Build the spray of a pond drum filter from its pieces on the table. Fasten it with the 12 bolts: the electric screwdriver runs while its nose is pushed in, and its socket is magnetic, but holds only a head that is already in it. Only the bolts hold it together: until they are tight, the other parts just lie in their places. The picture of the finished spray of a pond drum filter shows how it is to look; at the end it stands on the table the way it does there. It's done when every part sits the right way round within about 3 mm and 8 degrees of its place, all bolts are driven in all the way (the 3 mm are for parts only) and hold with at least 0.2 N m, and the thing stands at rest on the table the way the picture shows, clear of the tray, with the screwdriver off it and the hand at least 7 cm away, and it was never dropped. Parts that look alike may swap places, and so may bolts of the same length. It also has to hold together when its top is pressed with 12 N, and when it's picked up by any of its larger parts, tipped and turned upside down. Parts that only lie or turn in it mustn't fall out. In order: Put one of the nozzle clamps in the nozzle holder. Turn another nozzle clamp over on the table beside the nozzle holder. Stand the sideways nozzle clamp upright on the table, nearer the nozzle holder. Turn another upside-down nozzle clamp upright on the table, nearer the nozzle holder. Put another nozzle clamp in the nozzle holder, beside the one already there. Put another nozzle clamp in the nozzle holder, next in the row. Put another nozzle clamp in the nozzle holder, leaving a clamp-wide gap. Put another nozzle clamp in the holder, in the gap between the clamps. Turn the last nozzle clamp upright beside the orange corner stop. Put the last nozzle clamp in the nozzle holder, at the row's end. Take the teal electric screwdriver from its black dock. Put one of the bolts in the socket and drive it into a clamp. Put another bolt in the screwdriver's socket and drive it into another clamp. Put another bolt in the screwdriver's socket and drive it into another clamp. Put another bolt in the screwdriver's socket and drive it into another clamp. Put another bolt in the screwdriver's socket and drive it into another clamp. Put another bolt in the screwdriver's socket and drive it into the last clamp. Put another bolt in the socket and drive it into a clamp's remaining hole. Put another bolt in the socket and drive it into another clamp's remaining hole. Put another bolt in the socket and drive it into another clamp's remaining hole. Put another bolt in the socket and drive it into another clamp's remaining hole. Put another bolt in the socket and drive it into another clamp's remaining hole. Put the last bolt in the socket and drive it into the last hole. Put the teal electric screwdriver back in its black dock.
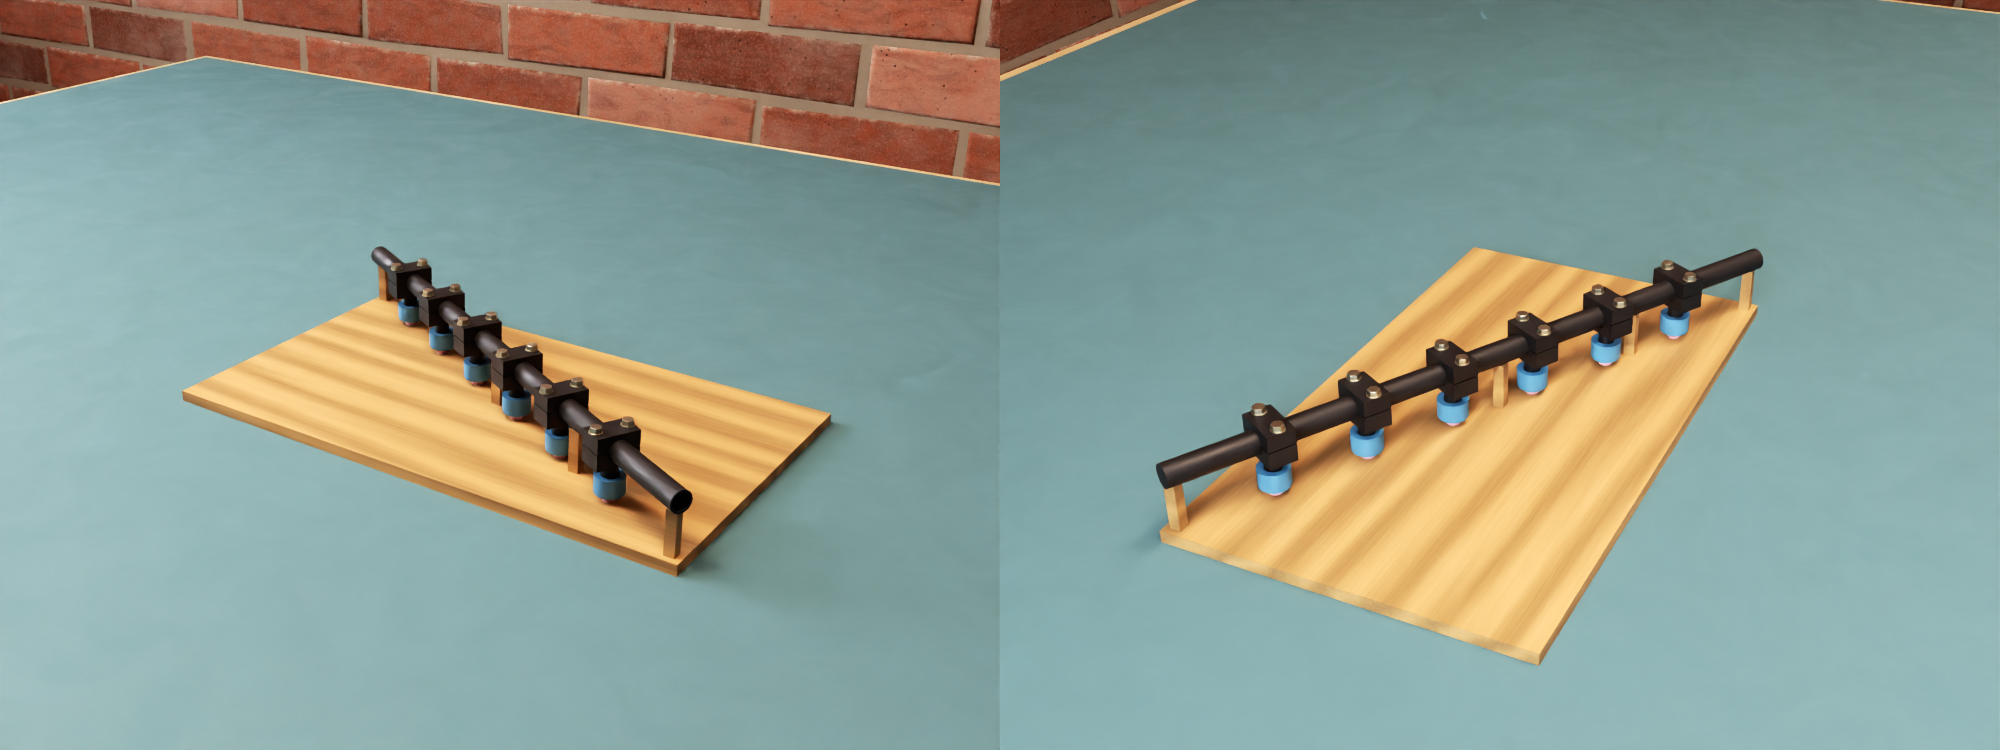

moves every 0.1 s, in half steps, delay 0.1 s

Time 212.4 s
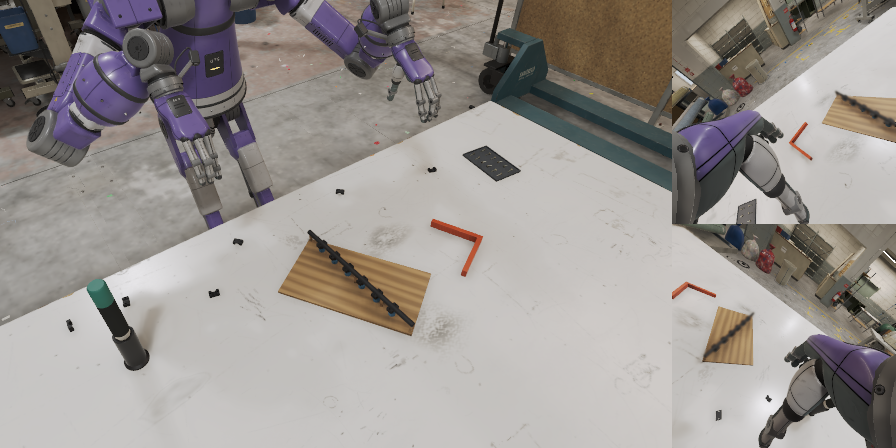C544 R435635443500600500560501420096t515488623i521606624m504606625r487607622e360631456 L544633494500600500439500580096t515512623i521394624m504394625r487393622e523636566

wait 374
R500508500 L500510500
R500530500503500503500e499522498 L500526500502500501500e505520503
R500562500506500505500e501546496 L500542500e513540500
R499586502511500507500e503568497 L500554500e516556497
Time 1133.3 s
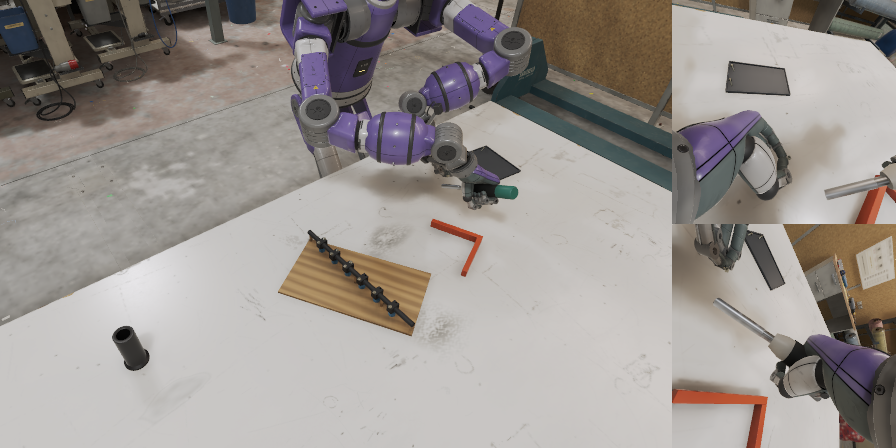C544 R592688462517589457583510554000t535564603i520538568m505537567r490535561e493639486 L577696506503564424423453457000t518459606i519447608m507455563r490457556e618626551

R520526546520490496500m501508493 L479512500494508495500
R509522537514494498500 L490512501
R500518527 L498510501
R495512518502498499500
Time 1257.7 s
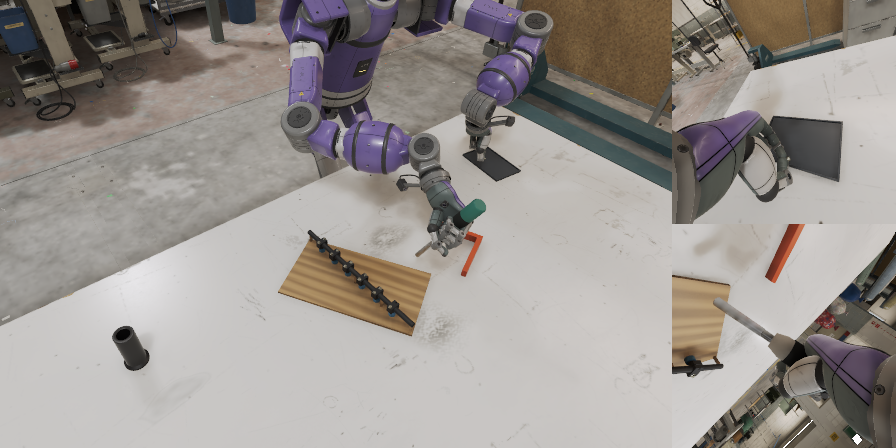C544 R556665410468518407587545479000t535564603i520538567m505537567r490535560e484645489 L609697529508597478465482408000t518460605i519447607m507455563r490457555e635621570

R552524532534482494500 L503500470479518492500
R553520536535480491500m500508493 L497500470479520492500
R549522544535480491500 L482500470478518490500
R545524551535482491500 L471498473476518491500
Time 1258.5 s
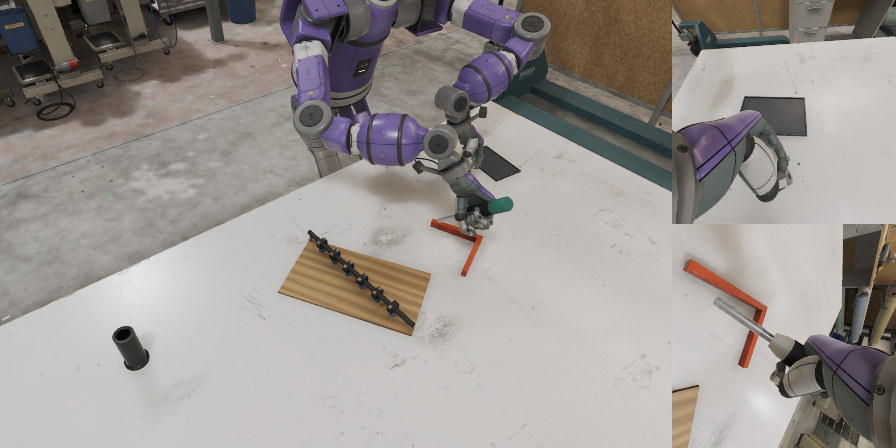C544 R578677431496563422591535523000t535564603i520538567m505537567r490535560e491643488 L599696516509583446439462431000t518460605i519447607m507455563r490457555e632621565

R541526578535482491500 L439498479478518490500
R538526576534482494500e516506505 L439498479478518490500
R538524576534482494500r499510493 L440498481479518492500
R539524578536482493500 L437498479479518492500
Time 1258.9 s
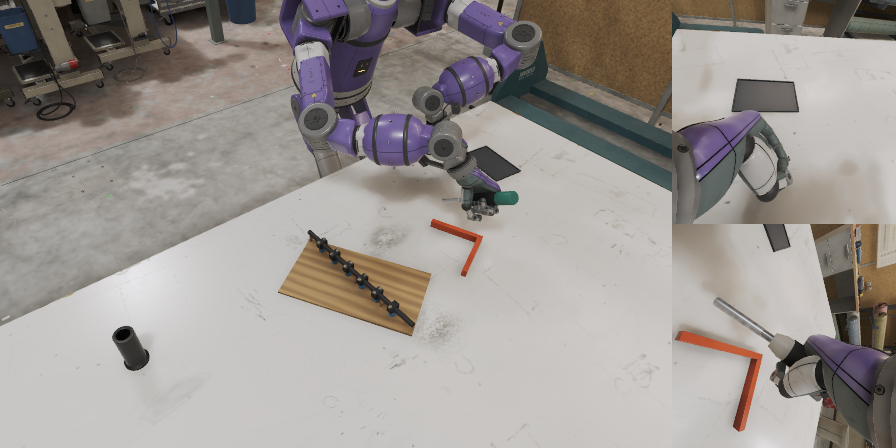C544 R587683448509579440588523542000t535564603i520538567m505537567r490535560e494646489 L586695511507573432428456446000t518460605i519447607m507455563r490457555e625624558

R538526576534482494500m501508494 L444502482481516493500
R534526571531482493500 L456508486484512495500
R526526563527486494500 L468512491488508495500
R515526554522490495500i502509490 L479512494493506498500t501496499
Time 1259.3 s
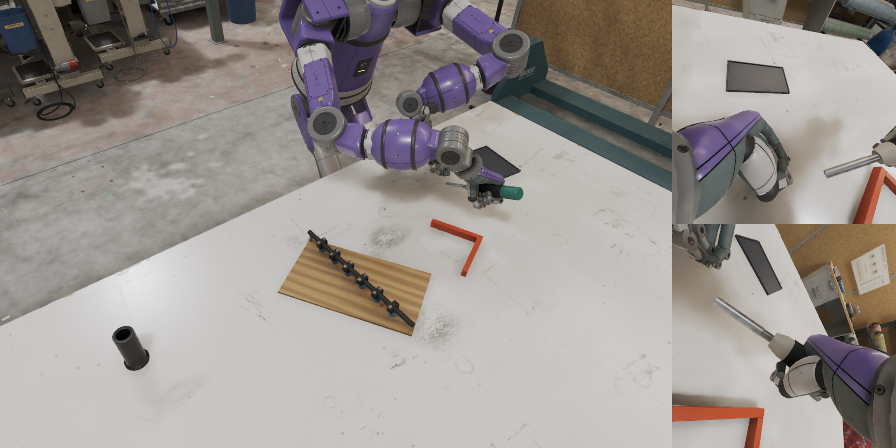C544 R595690464519590462582507557000t535564603i520538567m506537567r490535560e499649492 L575696507502563423421454460000t518460605i519447607m507455563r490457555e617627551

R507522542514492498500m500508493 L489510497498504499500
R499520530508496500500 L498510499i501505497
R495514518
R493510511i501508490
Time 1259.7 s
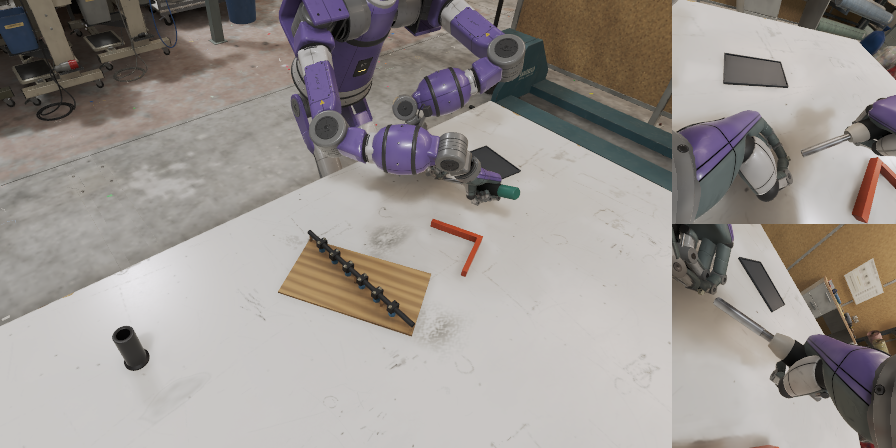C544 R596695473522593471579500561000t535564603i521538568m506537567r490535560e500653494 L573698506501562421420454463000t518460606i519447607m507455563r490457555e614629550

R495504506
hold
Rm499508493
hold
Ri500508489
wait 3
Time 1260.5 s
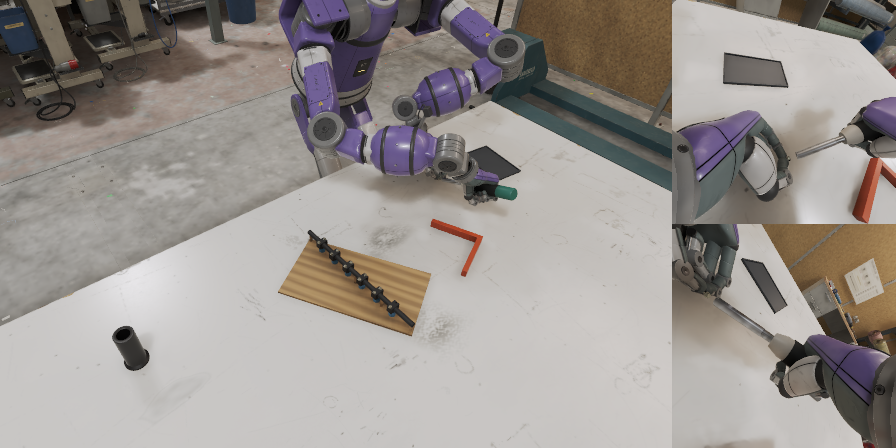C544 R596696474522593471579500561000t535564603i520538568m505537567r491535560e499654495 L573698506501562421420454463000t518460606i519447607m507455563r490457555e614629550

Rr500510493
R498498501
hold
L499500502
Rm501508493
hold
hold
Ri501508490
R500498500
hold
hold
Rr499509493
Rm499508493
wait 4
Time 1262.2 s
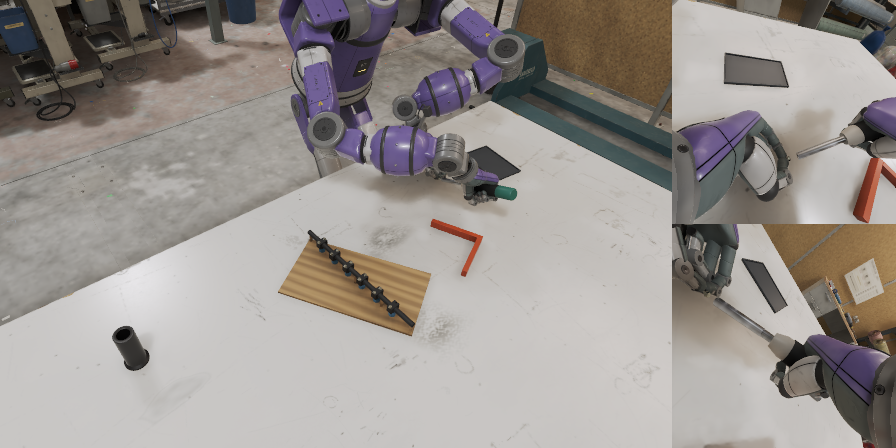C544 R596696474522593471579500561000t535564603i520538568m506537567r490535560e498654495 L573698506501562421420454463000t518460606i519447607m507455563r490457555e614629550

hold
hold
hold
hold
Rm500508493
hold
hold
hold
hold
Rm501508493
Rr499509493
Ri502508489
hold
hold
Ri501508489
Rm499508493
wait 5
Ri500508489
hold
hold
hold
L501500498t500497499
L505496494497502497500t500498499i501504497
Rm501508493 L506492492496502495500r500500501
L504490493m500500501
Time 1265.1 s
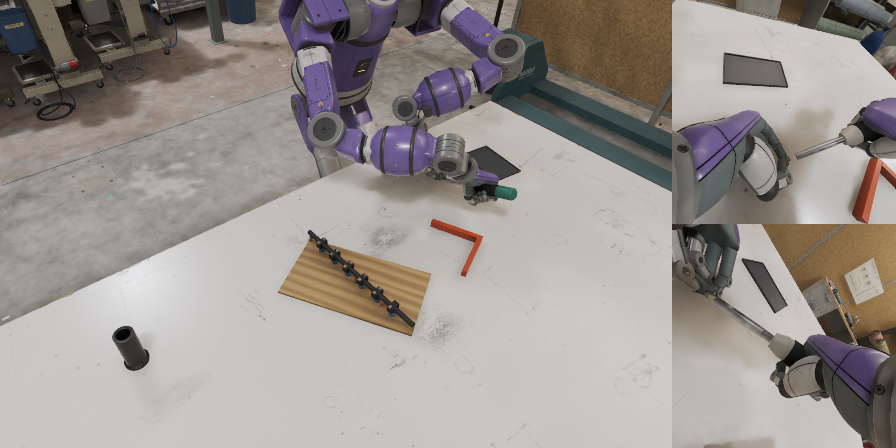C544 R596696474522593471579500561000t535564603i520538567m505537567r490535560e498654495 L573698506501561421419454463000t518460606i519447607m507455563r490457555e614629550

L504492493
Lt500499499m500500502r500500501
Ri501509490 L501498498
Rm500508493 Lr500501501
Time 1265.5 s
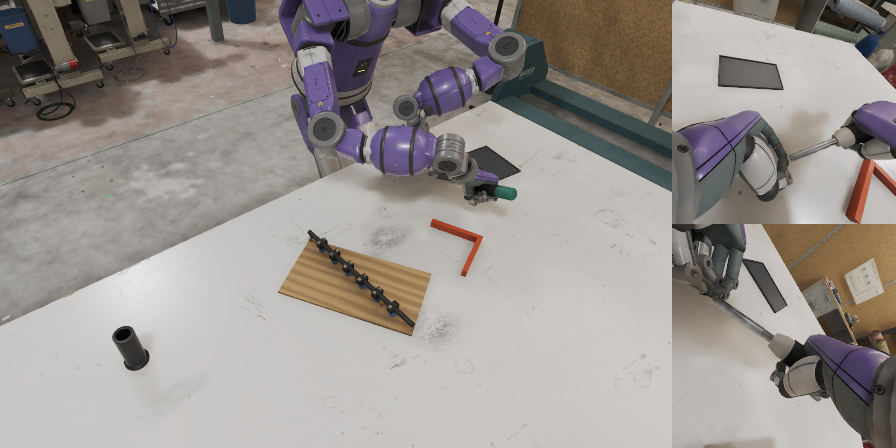C544 R596696474522593471579500561000t535564603i520538567m506537567r490535560e498654495 L574696504502561420418455464000t518460606i519447607m507455564r490457556e614628549

L501498498t500498500i500503498m500500501r500501501
hold
L502500499501502502500m500500501r500500501
L500500500502502501500
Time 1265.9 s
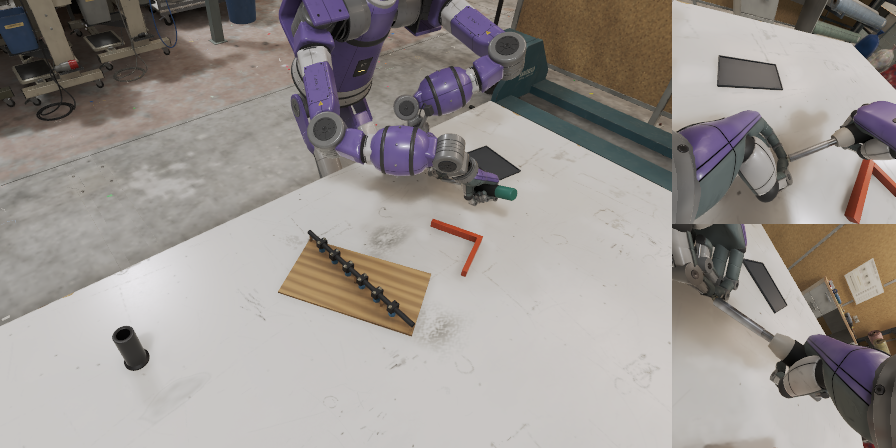C544 R596696474522593471579500561000t535564603i520538568m506537567r490535560e499654495 L574696504502561420418455464000t517460606i519448607m507456565r490458558e614628549

L500500500505502503500
Rm499508493 L500498500510504505500
L502498499514506506500
L502496499517508507500
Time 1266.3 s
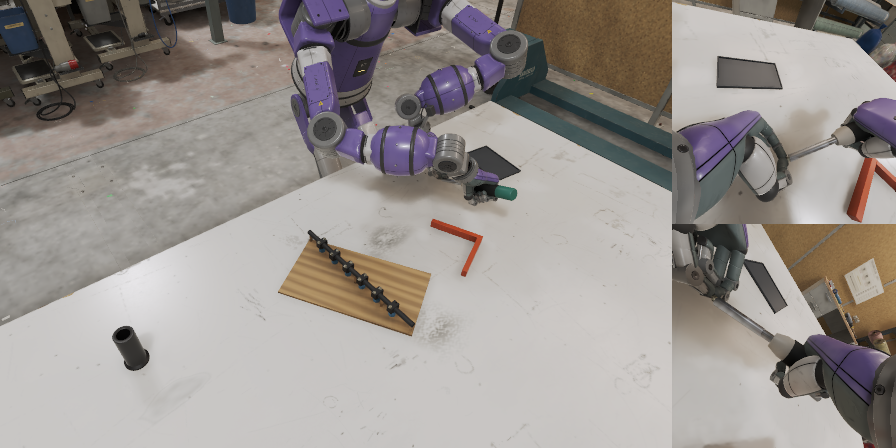C544 R596696474522593471579500561000t535564603i520538568m506537567r490535560e499654495 L574696504498564423419454464000t517460606i519447607m507456565r490458558e616627550

L502496499515508508500
Ri502508489 L500498500510506505500
hold
Rm500508493 L500500500500500500500
